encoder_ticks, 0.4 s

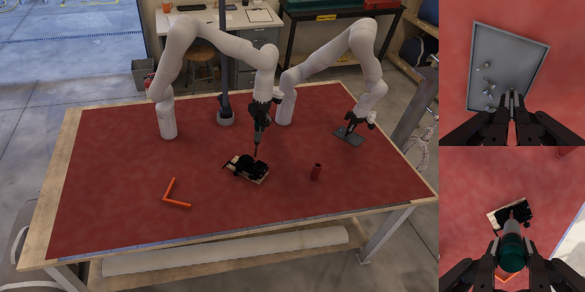R joints 36 31 -25 70 13 81 50, 391 66 290, 0 1 -100, 94 34 1, 34. L joints -30 40 36 119 -34 40 41, 261 618 38, -8 -9 -99, 75 -66 0, 3. Camera 1264 -256 1093, -69 12 -71, 17 98 0
2460,2406,1767,2846,2193,2968,2620,34,1712,2504,2461,3397,1656,2500,2509,3

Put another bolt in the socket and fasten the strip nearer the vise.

2460,2406,1767,2844,2193,2969,2620,0,1732,2471,2490,3386,1693,2542,2480,3
